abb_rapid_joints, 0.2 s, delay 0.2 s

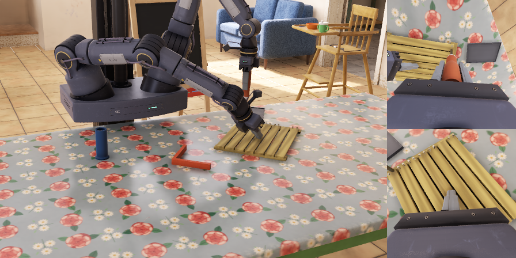R joints -37 94 14 41 12 41 105, 443 376 791, -15 63 -76, 97 24 0, 0. L joints -31 6 -77 123 -12 42 11, 260 423 926, 0 0 -100, -73 68 0, 34. Torso joints 507. Base. Camera 1851 -559 1446, -84 40 -36, 42 91 2
T_ROB_R: MoveAbsJ [-37.1,94.4,13.6,40.7,11.7,41.0,104.8], vmax, fine, tool0;
T_ROB_R: g_MoveTo 0.0;
T_ROB_L: MoveAbsJ [-31.2,6.4,-76.6,122.7,-11.9,42.2,10.5], vmax, fine, tool0;
T_ROB_L: g_MoveTo 34.0;
Set_torso [507.4];
Set_base [0.0,0.0,0.0];

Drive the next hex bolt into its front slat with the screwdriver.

T_ROB_R: MoveAbsJ [-37.3,94.8,13.3,40.4,11.6,41.2,105.0], vmax, fine, tool0;
T_ROB_L: MoveAbsJ [-31.1,6.6,-76.6,123.2,-12.0,41.5,10.6], vmax, fine, tool0;
T_ROB_L: g_MoveTo 0.0;
Set_base [-0.1,0.2,0.0];
